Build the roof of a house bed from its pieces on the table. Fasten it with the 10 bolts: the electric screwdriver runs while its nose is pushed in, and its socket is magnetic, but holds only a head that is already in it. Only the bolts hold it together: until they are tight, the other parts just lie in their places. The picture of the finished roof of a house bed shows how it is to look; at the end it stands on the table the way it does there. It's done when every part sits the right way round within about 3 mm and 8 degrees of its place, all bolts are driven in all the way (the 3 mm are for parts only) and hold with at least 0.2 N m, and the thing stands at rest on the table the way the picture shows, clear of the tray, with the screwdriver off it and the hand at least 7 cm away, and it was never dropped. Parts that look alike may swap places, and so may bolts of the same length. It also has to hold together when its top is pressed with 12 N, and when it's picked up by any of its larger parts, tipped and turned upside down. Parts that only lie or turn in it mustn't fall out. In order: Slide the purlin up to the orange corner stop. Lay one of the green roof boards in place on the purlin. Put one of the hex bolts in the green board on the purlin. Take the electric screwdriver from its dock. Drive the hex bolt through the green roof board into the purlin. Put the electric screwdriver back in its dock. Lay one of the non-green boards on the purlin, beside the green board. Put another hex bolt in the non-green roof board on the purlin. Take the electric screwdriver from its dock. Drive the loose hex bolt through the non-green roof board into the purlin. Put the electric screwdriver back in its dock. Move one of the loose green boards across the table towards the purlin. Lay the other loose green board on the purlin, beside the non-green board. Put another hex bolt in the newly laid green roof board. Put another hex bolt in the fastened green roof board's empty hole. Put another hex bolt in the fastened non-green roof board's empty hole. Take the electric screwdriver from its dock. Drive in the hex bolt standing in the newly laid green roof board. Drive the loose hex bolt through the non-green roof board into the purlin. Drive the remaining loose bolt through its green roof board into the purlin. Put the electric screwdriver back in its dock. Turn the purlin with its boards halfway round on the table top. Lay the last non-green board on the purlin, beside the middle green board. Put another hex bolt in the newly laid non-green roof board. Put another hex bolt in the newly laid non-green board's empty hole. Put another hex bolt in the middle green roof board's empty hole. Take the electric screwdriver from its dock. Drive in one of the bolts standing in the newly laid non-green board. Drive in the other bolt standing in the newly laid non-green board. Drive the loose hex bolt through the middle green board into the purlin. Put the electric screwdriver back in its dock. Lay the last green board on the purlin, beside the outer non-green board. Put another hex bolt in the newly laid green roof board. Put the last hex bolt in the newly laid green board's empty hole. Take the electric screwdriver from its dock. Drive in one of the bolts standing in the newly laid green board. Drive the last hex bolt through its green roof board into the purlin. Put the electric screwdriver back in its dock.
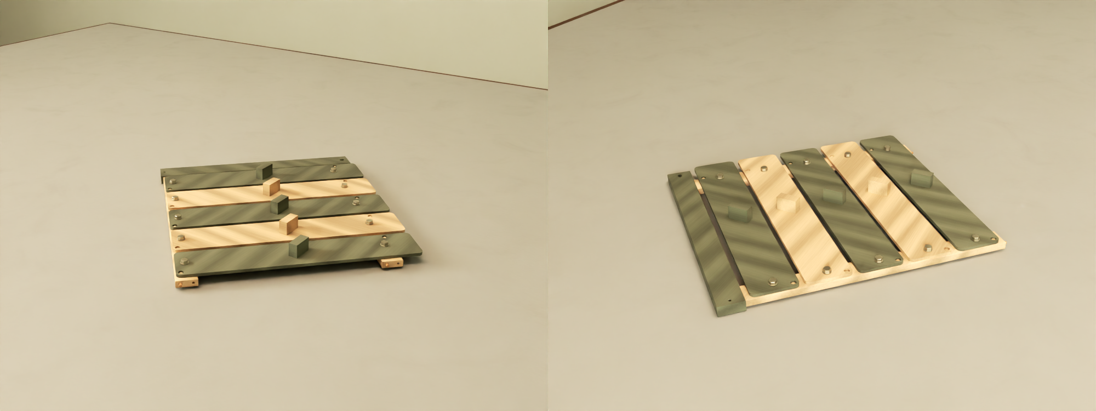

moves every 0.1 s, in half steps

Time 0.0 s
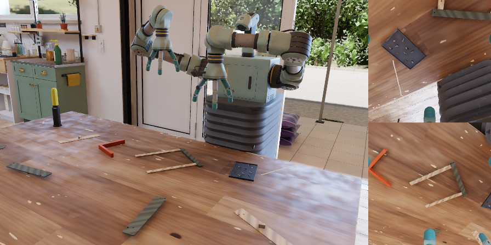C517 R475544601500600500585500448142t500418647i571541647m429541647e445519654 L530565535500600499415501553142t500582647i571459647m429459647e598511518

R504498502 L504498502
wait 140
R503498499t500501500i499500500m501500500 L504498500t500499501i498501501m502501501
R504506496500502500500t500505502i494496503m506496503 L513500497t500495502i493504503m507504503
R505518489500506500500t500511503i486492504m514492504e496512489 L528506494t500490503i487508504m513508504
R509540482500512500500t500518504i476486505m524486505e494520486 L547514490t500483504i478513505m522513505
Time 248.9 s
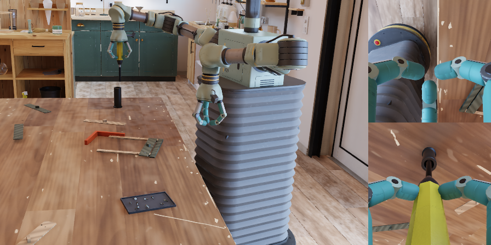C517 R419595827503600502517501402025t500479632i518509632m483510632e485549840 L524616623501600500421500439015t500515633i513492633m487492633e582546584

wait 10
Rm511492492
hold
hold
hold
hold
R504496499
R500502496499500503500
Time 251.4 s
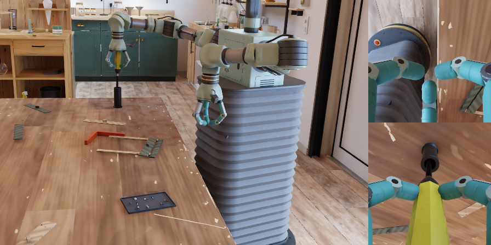C517 R417607826499600500517500401024t500479632i518509632m483510632e486554841 L524616623501600500421500439015t500515633i513492633m487492633e582546584

R504540499
R506544498
R506544498
R504542499
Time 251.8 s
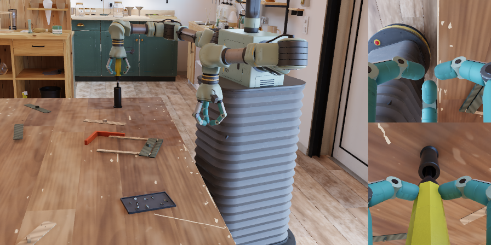C517 R417616826500600500517500401024t500479632i518509632m483510632e486557841 L524616623501600500421500439015t500515633i513492633m487492633e582546584

R502534499
R502522499
R502512499
hold
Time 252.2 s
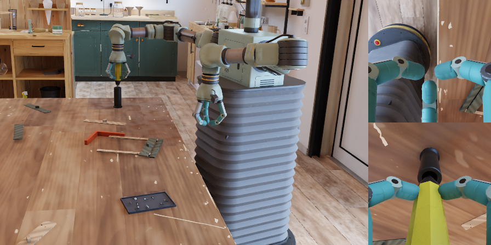C517 R417622826499600499517500401024t500479632i518509632m483510632e486559841 L524616623501600500421500439015t500515633i513492633m487492633e582546584

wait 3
R504494499
hold
R504498499
R502502499
R502504499
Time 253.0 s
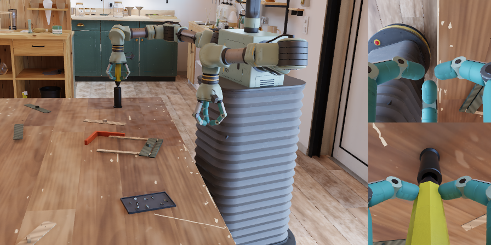C517 R417622826499600500517500401024t500479632i518509632m483510632e486559841 L524616623501600500421500439015t500515633i513492633m487492633e582546584

R502504499
R504504499
R504504499
R504506499
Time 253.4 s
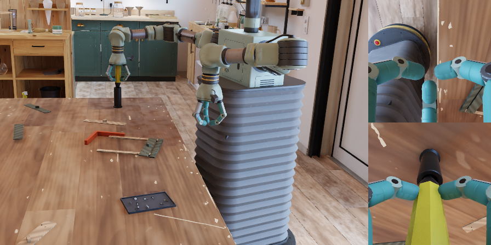C517 R417624826499600500517500401024t500479632i518509632m483510632e486560841 L524616623501600500421500439015t500515633i513492633m487492633e582546584

R502506499
R502506499t500510493
R501504497
R504504499
